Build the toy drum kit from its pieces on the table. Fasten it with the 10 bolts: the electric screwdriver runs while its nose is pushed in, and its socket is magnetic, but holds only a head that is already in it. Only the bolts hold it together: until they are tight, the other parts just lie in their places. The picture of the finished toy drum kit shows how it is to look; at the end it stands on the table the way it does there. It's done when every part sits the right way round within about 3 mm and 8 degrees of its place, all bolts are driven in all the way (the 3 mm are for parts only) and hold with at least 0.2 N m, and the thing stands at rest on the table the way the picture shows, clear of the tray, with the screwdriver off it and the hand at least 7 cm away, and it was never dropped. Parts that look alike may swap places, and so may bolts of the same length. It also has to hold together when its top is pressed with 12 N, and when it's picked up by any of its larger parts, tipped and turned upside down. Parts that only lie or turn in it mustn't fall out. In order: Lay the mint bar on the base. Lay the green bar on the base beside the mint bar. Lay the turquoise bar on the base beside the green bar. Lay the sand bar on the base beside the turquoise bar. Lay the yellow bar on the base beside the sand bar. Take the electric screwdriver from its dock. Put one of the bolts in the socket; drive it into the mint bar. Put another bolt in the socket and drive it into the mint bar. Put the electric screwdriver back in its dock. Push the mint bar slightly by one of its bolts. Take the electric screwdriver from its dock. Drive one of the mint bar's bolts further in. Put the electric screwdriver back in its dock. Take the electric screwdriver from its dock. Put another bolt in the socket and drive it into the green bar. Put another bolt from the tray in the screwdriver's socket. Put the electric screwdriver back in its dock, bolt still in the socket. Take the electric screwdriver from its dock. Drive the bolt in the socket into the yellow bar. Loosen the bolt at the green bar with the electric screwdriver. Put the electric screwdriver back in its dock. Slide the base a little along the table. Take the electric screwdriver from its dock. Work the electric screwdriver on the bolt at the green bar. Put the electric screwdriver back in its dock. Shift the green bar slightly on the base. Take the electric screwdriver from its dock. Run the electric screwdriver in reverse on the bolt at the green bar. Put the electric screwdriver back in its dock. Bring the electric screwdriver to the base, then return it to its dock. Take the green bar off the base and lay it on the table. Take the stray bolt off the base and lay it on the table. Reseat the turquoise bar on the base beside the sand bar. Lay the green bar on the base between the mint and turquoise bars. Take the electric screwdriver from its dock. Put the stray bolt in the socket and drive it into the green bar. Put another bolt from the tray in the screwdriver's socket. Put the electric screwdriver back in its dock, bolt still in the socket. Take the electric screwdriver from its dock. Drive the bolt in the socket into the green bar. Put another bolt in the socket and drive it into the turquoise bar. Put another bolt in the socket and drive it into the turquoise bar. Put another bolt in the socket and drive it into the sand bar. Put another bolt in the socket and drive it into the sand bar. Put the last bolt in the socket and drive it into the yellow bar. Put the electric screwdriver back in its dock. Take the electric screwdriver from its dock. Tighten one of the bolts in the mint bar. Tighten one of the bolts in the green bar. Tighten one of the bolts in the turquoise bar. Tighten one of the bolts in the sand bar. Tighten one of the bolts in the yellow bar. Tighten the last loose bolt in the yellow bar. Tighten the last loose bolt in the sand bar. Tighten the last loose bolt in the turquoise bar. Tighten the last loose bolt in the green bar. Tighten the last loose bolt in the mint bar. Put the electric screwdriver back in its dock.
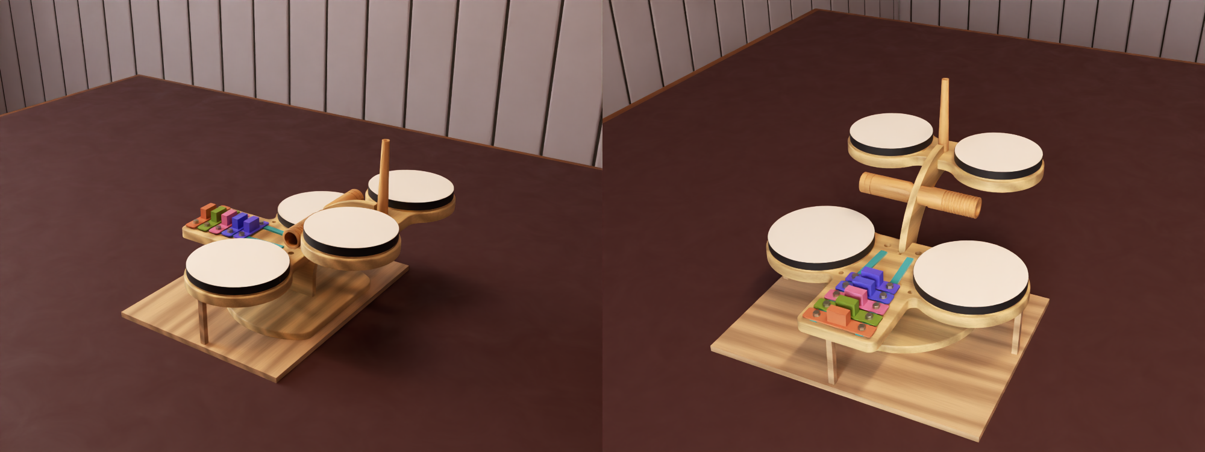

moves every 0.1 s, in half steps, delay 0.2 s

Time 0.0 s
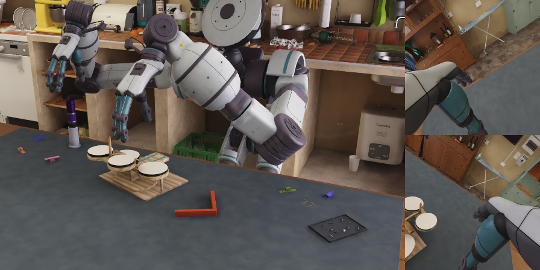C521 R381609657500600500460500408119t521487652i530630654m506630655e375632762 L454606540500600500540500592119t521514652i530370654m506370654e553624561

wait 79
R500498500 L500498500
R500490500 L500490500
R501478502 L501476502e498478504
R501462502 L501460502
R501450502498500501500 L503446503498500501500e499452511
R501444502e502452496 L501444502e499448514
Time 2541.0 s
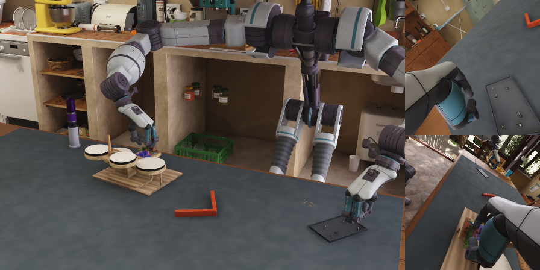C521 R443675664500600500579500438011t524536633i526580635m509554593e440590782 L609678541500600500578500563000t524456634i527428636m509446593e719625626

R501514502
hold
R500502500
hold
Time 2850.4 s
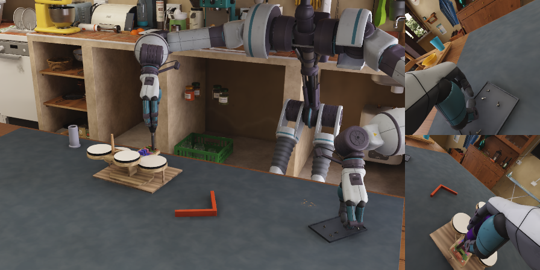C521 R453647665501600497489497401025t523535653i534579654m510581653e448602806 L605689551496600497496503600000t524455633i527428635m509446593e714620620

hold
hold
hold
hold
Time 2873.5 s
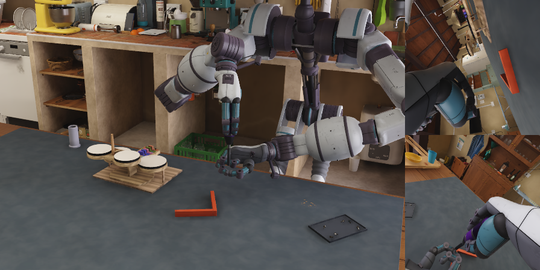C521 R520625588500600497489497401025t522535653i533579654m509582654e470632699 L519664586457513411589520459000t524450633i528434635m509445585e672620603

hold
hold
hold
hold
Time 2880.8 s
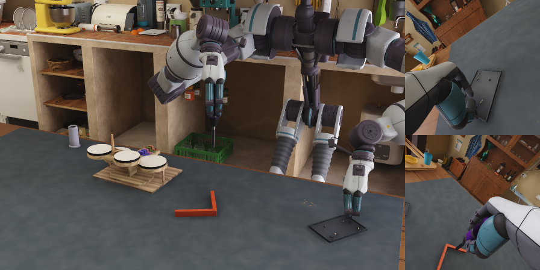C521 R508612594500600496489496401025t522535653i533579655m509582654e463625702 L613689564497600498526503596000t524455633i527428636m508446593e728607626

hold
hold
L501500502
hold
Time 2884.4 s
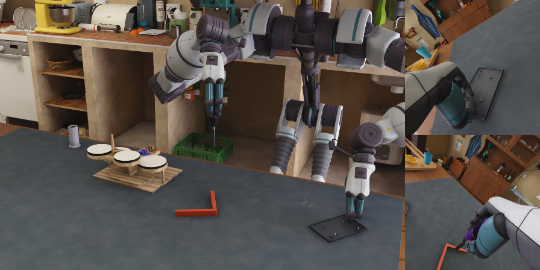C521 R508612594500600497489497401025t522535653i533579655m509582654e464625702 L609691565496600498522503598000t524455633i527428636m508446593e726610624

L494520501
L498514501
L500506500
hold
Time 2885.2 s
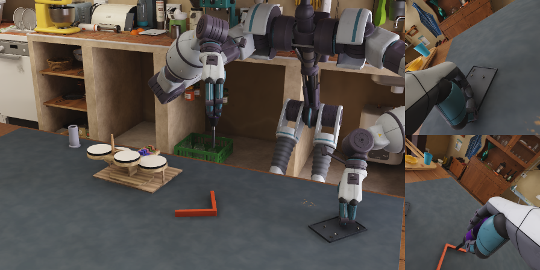C521 R508612594500600496489496401025t522535653i533579655m509582654e464625702 L607695566496600498520503598000t524455633i527428635m508446593e723612623

hold
hold
L501502502
L500502504
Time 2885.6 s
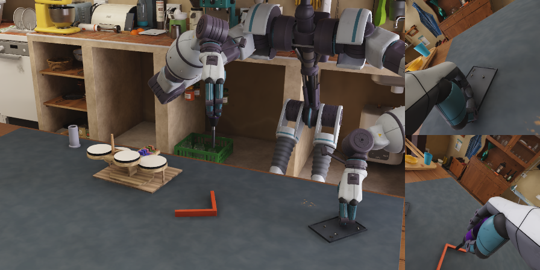C521 R508612594500600496489496401025t522535653i533579655m509582654e464625702 L607695566496600498520503598000t524455633i527428635m508446593e723612623

hold
hold
hold
hold
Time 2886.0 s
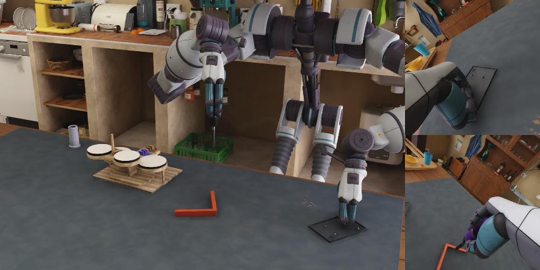C521 R508612594500600496489496401025t522535653i533579655m509582654e463625702 L607695566496600498520503598000t524455633i527428635m508446593e723613623

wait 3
Lt500499500i500501500
Lt500496500i500504500
Lt500495500i500505500
Li500504500
Lt500499500i500501500
Li500501499m500500498
Lt500499499m500500497
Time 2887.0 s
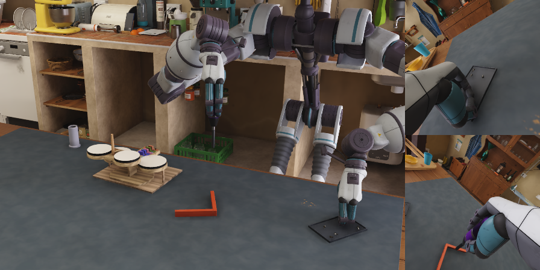C521 R508612594500600496489496401025t522535653i533579655m509582654e464625702 L607695566496600498520503598000t524451633i528433635m508446593e723613623

Li500501500m500500496
Lm500500497
Lm500500497
hold
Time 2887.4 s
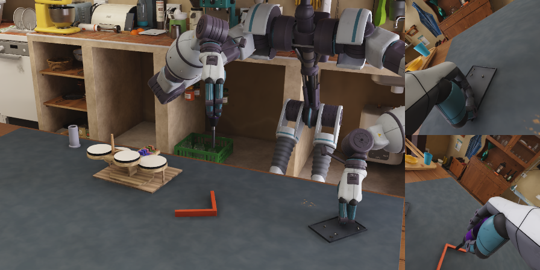C521 R508612594500600496489496401025t522535653i533579655m509582654e464625702 L607695566496600498520503598000t524450632i528433634m508446589e723613623

hold
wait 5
L500500500i500501500m500500499
Rm500484493 L500498500m500500498
L499494498
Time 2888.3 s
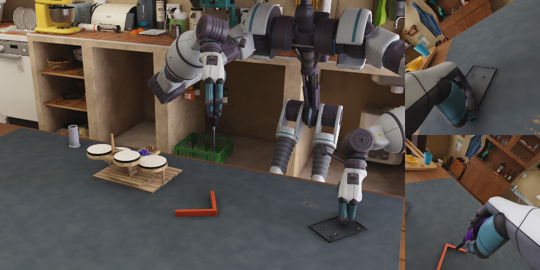C521 R508612594500600496489496401025t522535653i533579655m509582654e464625702 L607695566496600498520503598000t524450632i528433635m509446587e723613623

Rt501524492 L499490498t500499500e497490495
L497488499m500500499
Rm499485493 L498488501
L499492503i500501499
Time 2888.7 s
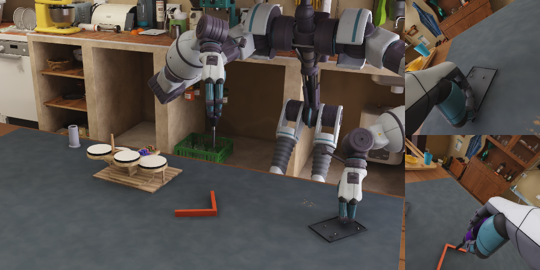C521 R508612594500600497489497401025t522535653i533579655m510582654e464625702 L607694566496600498520503598000t524450633i528434635m509446585e723611623

hold
Rm499484493
Rt501525492
Ri499491497
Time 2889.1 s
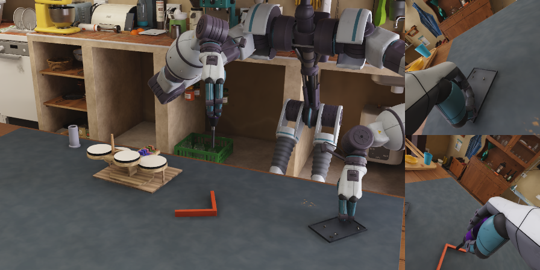C521 R508612594500600496489496401025t522535653i533579655m510582654e463625702 L607693566496600498520503598000t524450633i528434635m509446585e723611623

L500500500
hold
hold
hold
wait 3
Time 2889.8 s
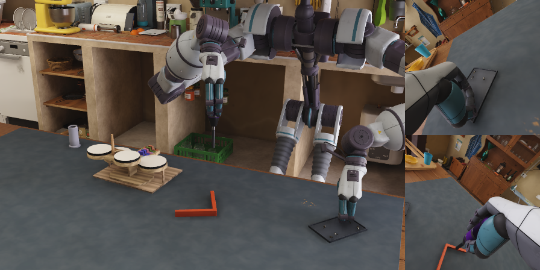C521 R508612594500600496489497401025t522535653i534579654m510582653e464625702 L607693566496600498520503598000t524450633i528434635m509446585e723611623

L498498501
L497496502499502498500
L490494504498506497500
Rt502526491 L486492504497508492500
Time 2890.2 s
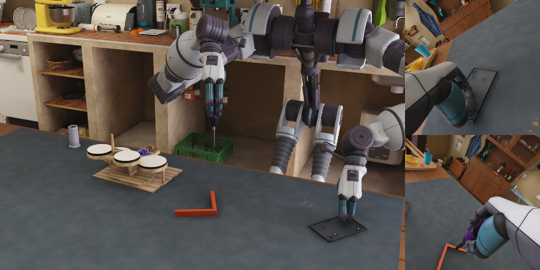C521 R508612594500600497489497401025t522535653i534579654m510582653e464625702 L606693566496600498521503598000t524450633i528434635m509446585e723611623

L482488504497508492500
L478484507495510492500
L472482508494514490500
Ri498490497 L466480509493516488500
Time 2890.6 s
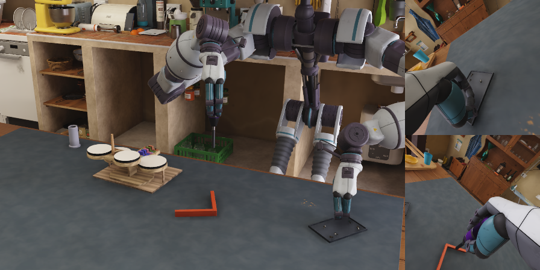C521 R508612594500600497489497401025t523535653i534579654m510582654e463625702 L603690567502600496527504596000t524450633i528434635m509446585e720611621

Rm499483493 L461478510491518485500
L456476513489520483500i500501500
L452474513488522481500e457494473
L449470513487524482500
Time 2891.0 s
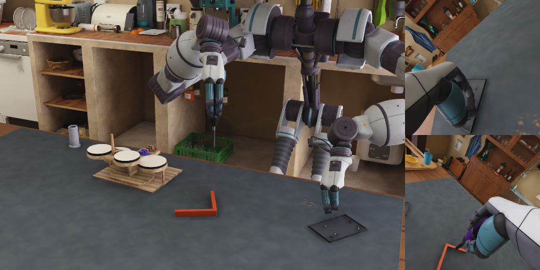C521 R508612594500600497489497401025t523535653i533579654m510582654e464625702 L596686569511599488540507591000t524450633i528434635m509446585e714612616

L447470514486526481500t500498499
L447472514484526482500
L447472517484526482500e453492473
L447472517482526483500t501498499
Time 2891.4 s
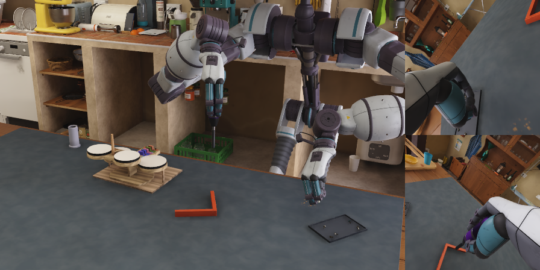C521 R508612594500600497489497401025t523535653i533579654m510582654e464625703 L584679571521594473559509580000t524450633i528434635m509446585e704611611

L445470518482528483500
L443470519481528484500
R501498502 L443472519479528485500e453490482
L446478519478528488500
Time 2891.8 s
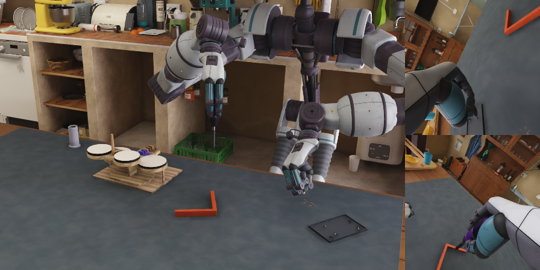C521 R508612594500600497489497401025t523535653i533579654m510582654e464625702 L574673574525587458573511567000t524450633i528434635m509446585e694610606

L448478518478528490500
L452484518478528490500
L452484513476526491500e468494487
L453486515477526493500
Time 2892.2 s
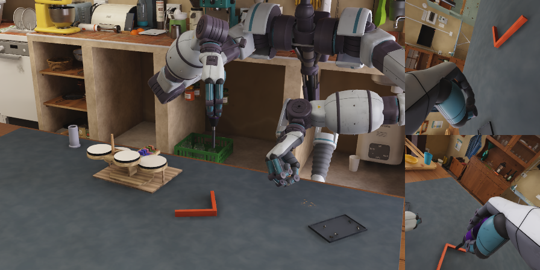C521 R508613594500600497489497401025t523535653i533579654m510582654e464625703 L561668577521575438587514547000t524450633i528434635m509446585e686609603

L452486518477526493500
L452486518475528494500
L452494518475528497500e478500495
L453498515474528500500
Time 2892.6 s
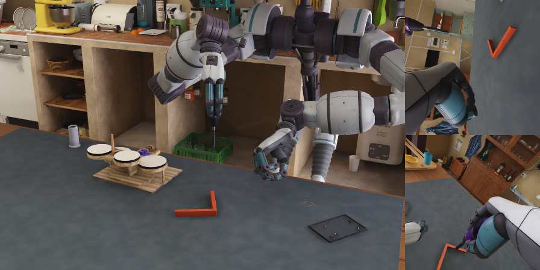C521 R508612594500600496489496401025t523535653i533579654m510582654e463625702 L552665579513564424594515529000t524450633i528434635m509446585e679608601

L450500514474528500500
Rt501526491 L451502516475528501500
L456502516476528503500e488510500
L459502514476528503500
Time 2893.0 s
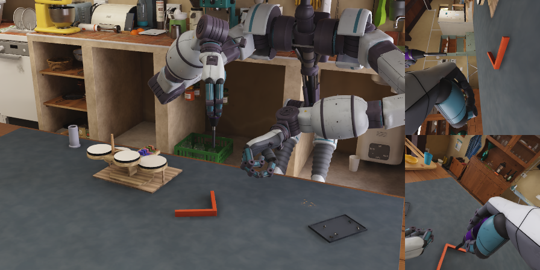C521 R508612594500600497489497401025t523535653i533579654m510582654e464625702 L541664582497549413598518507000t524450633i528434635m509446585e675610601

L457502510476526503500
L456504509477526505500
R502498499 L458506508480524505500e489512502
R507500496 L463506509482522504500
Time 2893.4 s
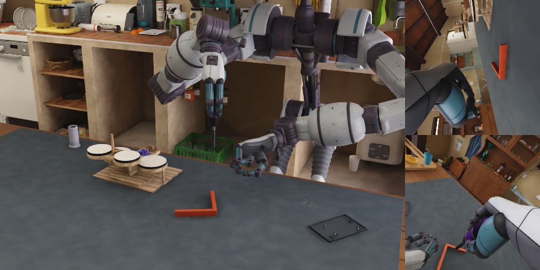C521 R508612594500600496489496401025t523535653i533579654m510582654e463625702 L530664585477531408596520483000t524450633i528434635m509446585e673613601

R521508492 L468504506484520505500
R535520488 L474504507487518506500
R543530483 L479500504487514506500
R544536480t500526491 L482498502490512504500
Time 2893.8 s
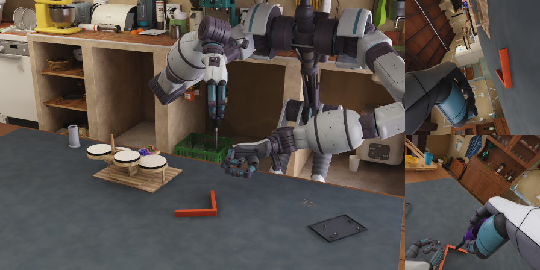C521 R512615592500600497489497401025t523535653i533579654m510582654e465626700 L523664586465521409593520469000t524450633i528434635m509446585e671615602

R533538484 L484498501492510503500e494498499
R522536491 L487498501494508501500
R514526496500500500500 L490500504494506501500
R508516497
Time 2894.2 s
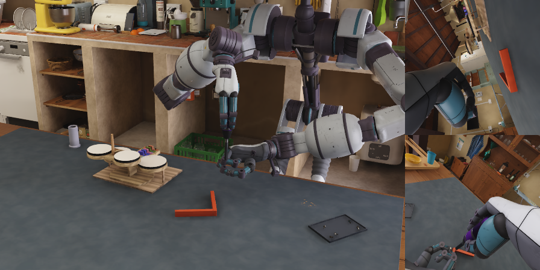C521 R519624589500600497489497401025t523535653i533579654m510582654e469631698 L519664586458514410590520461000t524450633i528434635m509446585e670616602

L498500501
L500500500
hold
hold
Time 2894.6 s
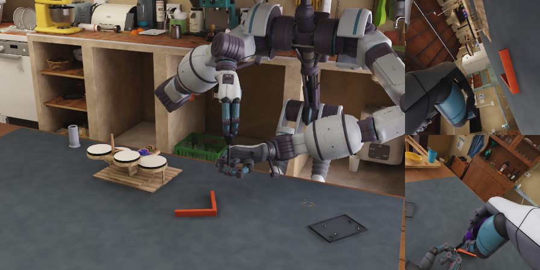C521 R520625588500600497489497401025t523535653i533579654m510582654e470632698 L518664587457513411589520460000t524450633i528434635m509446585e670617602

hold
Ri498491497
hold
hold
Rt501527491 L500500500
Ri498490497
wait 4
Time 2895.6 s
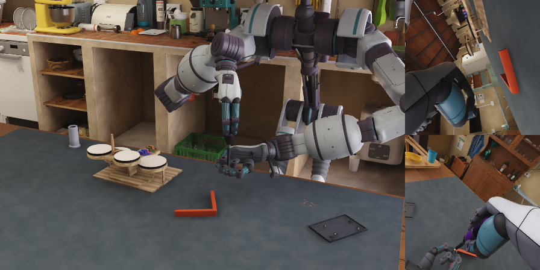C521 R520625588500600497489497401025t523535653i533579654m509582654e470632698 L519664587457513411590520460000t524450633i528434635m509446585e670617602

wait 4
R500502500
R500510500
R499518498t500527491
R498522497
R498524497
R496518498 L500498500
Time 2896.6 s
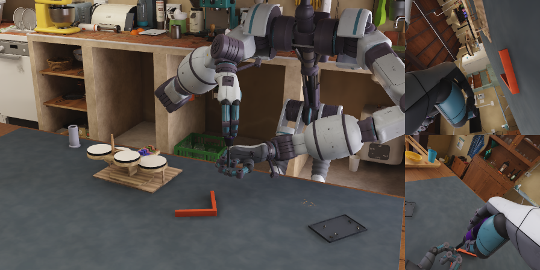C521 R520628588500600497489497401025t523535653i533579654m509582654e470634699 L519664587457513411590520460000t524450633i528434635m509446585e670617602

R497510499 Lt500498499
R500508500
R501510502
R501508502
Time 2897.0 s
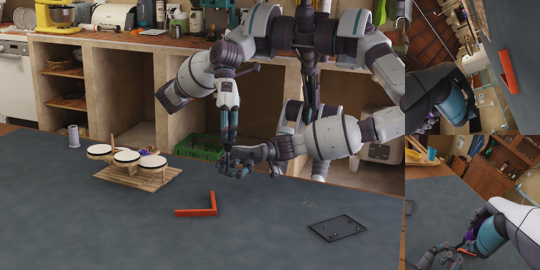C521 R519631587500600497489497401025t523535653i533579654m509582654e470635700 L518664587457513411590520460000t525450633i528434635m509446585e670617602

Lt499498499i500502499
R501506502t501527491
hold
hold
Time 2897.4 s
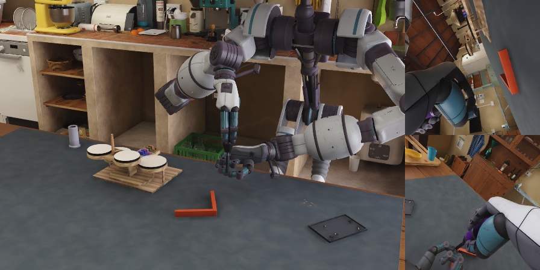C521 R519632587500600497489497401025t522536653i533579654m509582654e470635701 L518664586457513411590520460000t526451633i528434635m509446585e670617602

L501498502
hold
hold
L500496500
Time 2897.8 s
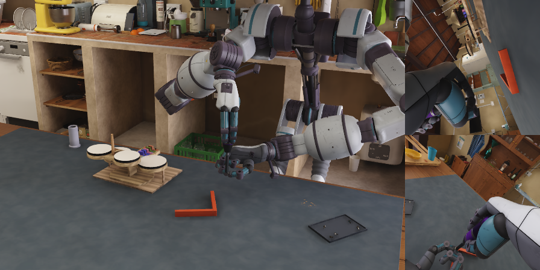C521 R519632588500600497489497401025t522536653i533579654m509582654e470635701 L519664587457513411589520460000t526451633i528434635m509446585e670617602

Lt499496498i500502498m500499499
Lt499497498m500499498
hold
Li500502499
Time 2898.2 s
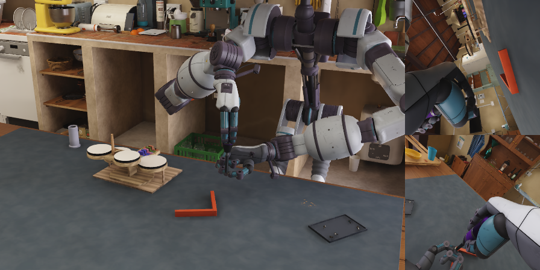C521 R519632588500600497489497401025t522536653i533579654m509582653e470635701 L519664586457513411589520460000t526450633i528434635m509445584e670617602

hold
hold
Rt502527491
hold
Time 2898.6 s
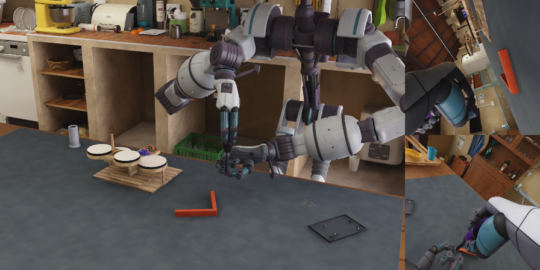C521 R519632588500600497489497401025t522536653i533579654m509582654e470635701 L519664586457513411589520460000t526450633i528434635m509445583e670617602

R503502501
R503490501
R503484501
R505488504 Lm500500499
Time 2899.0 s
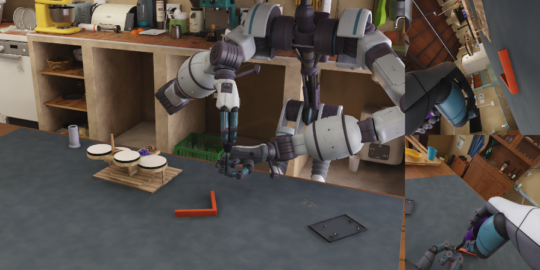C521 R519631588500600497489497401025t523535653i533579654m509582654e470635700 L518664586457513411589520460000t526451633i528435635m509445583e670617602

R504494507 L501502502t500496499i500503499
R500500504i499491498 Lm500500498
R498502501t501527491e496496505 Lm500500498
R500504500 Lt501497498m500499498
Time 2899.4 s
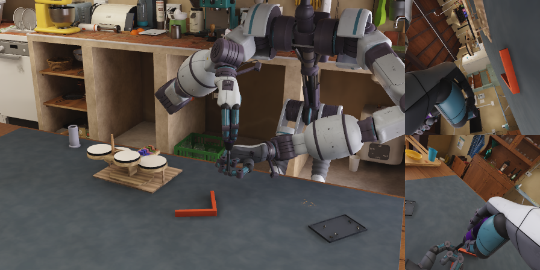C521 R520630588500600497489497401025t523535653i533579654m509582654e470635700 L518663587457513411589520460000t524450633i528435635m509445581e670617602

R500504500t501526491 Lm500499498
R502506499 L501500502
R500506500t501525492m499484493
R501510502 Lt500496498
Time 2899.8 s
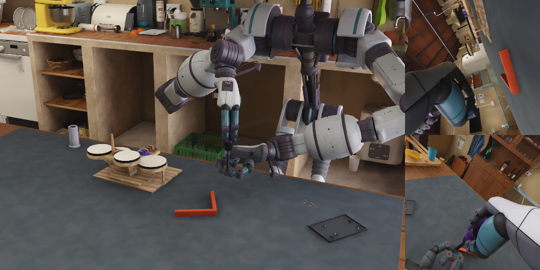C521 R520631588500600497489497401025t523535653i533579654m509582654e470634701 L519664587457513411590520460000t525450633i528435635m509444579e670617602

R501512502
R501512502 L500496500498500497500
L500494500496500490500
Rt500525492 L500494500493500485500t499497498i501502498m500501501
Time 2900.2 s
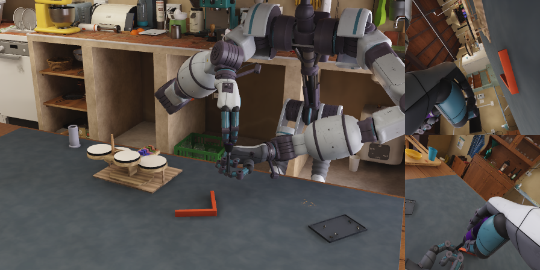C521 R520632588500600497489497401025t523535653i533579654m509582653e470635701 L519664587457513411590520460000t526450633i528435635m509444579e669617602

L500494500491500482500m500501502
L500496500492500479500
L500496500495500484500m500500502e485464488
L500496500501500502500
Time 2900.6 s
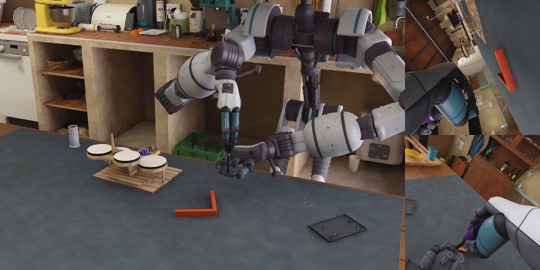C521 R520632588500600496489496401025t523535653i533579654m509582653e470635701 L519664587458513410591507459000t527450633i528434635m509445580e667611600

L500496500508500516500
L502498499513500525500m500500499
L502496499512500528500i500504498m500500498e519546516
L501498502511500526500
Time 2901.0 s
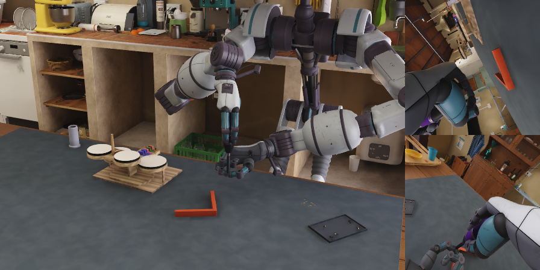C521 R520632588500600496489496401025t523535653i533579654m509581653e470636701 L518664587458514410591511459000t527450633i528434635m509445582e669615601

R500504500 L501496502507500519500m500500498
R500500500 L500496500500500504500t498496498
R500496500 L502496499495500492500
R498494501 L500496500494500490500
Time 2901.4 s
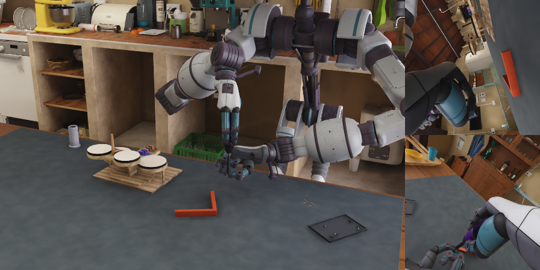C521 R520632588500600496489496401025t523535653i533579654m509581653e470636701 L519664587456514411588528461000t527451633i528434635m509445579e671621603

R499494503 L501500502496500490500
R501494502
R500490500 Lt498498499i501503498m500500501
R498488501 Lm500500502
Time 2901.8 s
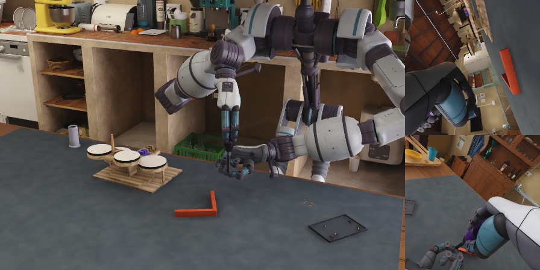C521 R520631588500600497489497401025t523535653i533579654m509581653e470635701 L519664587457513411589521460000t526450633i528434635m509445579e670618602

R498480501
R498470501 Lm500500502
R499466503m499485494
R499470503 Lt501497499
